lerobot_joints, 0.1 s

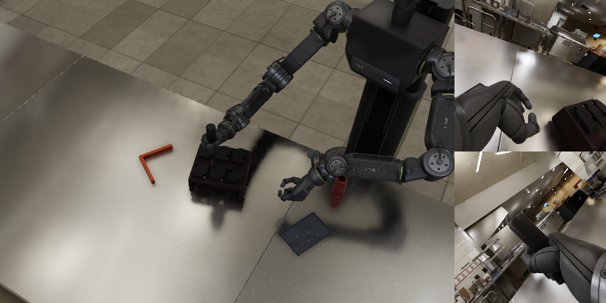R joints 40 20 -26 69 -10 -3 127, 749 -167 236, 64 76 6, 76 -64 13, 0, tips 29 55 85, 16 30 60, 5 28 59, -8 25 56, -18 24 54. L joints 55 31 -74 90 24 -40 126, 627 16 105, 26 -81 -52, -88 -43 23, 2, tips 14 -29 90, 15 -50 92, 5 -37 62, -9 -33 56, -18 -33 50. Torso joints 688. Base. Camera 1361 515 1326, -45 -46 -76, -71 71 0
{"right_j1.pos": 39.7, "right_j2.pos": 19.7, "right_j3.pos": -25.9, "right_j4.pos": 68.7, "right_j5.pos": -10.5, "right_j6.pos": -3.1, "right_j7.pos": 127.4, "right_grip.pos": 0, "right_thumb_x.pos": 29.0, "right_thumb_y.pos": 54.9, "right_thumb_z.pos": 84.9, "right_index_x.pos": 16.3, "right_index_y.pos": 29.9, "right_index_z.pos": 59.6, "right_middle_x.pos": 4.6, "right_middle_y.pos": 28.5, "right_middle_z.pos": 59.3, "right_ring_x.pos": -7.7, "right_ring_y.pos": 24.9, "right_ring_z.pos": 56.2, "right_little_x.pos": -17.9, "right_little_y.pos": 24.2, "right_little_z.pos": 54.1, "left_j1.pos": 55.5, "left_j2.pos": 31.2, "left_j3.pos": -73.6, "left_j4.pos": 90.1, "left_j5.pos": 24.0, "left_j6.pos": -39.8, "left_j7.pos": 126.3, "left_grip.pos": 3, "left_thumb_x.pos": 14.2, "left_thumb_y.pos": -28.5, "left_thumb_z.pos": 90.0, "left_index_x.pos": 15.0, "left_index_y.pos": -50.4, "left_index_z.pos": 91.5, "left_middle_x.pos": 5.3, "left_middle_y.pos": -36.6, "left_middle_z.pos": 62.0, "left_ring_x.pos": -8.7, "left_ring_y.pos": -33.5, "left_ring_z.pos": 55.6, "left_little_x.pos": -17.5, "left_little_y.pos": -33.2, "left_little_z.pos": 49.5, "t1.pos": 688.0, "forward.pos": 0.0, "left.pos": 0.0, "turn_left.pos": 0.0}

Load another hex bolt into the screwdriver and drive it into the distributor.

{"right_j1.pos": 39.4, "right_j2.pos": 19.1, "right_j3.pos": -25.2, "right_j4.pos": 68.2, "right_j5.pos": -10.8, "right_j6.pos": -2.5, "right_j7.pos": 127.2, "right_grip.pos": 0, "right_thumb_x.pos": 27.1, "right_thumb_y.pos": 59.5, "right_thumb_z.pos": 81.8, "right_index_x.pos": 17.9, "right_index_y.pos": 37.8, "right_index_z.pos": 46.6, "right_middle_x.pos": 4.2, "right_middle_y.pos": 37.4, "right_middle_z.pos": 48.3, "right_ring_x.pos": -9.0, "right_ring_y.pos": 36.8, "right_ring_z.pos": 43.1, "right_little_x.pos": -18.5, "right_little_y.pos": 34.2, "right_little_z.pos": 38.6, "left_j1.pos": 55.6, "left_j2.pos": 31.2, "left_j3.pos": -73.6, "left_j4.pos": 89.9, "left_j5.pos": 24.1, "left_j6.pos": -39.8, "left_j7.pos": 126.2, "left_grip.pos": 2, "left_thumb_x.pos": 14.3, "left_thumb_y.pos": -28.2, "left_thumb_z.pos": 90.0, "left_index_x.pos": 14.9, "left_index_y.pos": -49.7, "left_index_z.pos": 91.4, "left_middle_x.pos": 5.3, "left_middle_y.pos": -36.3, "left_middle_z.pos": 61.5, "left_ring_x.pos": -8.8, "left_ring_y.pos": -33.2, "left_ring_z.pos": 55.5, "left_little_x.pos": -17.3, "left_little_y.pos": -33.2, "left_little_z.pos": 49.7, "t1.pos": 687.8, "forward.pos": 0.1, "left.pos": 0.0, "turn_left.pos": 0.0}
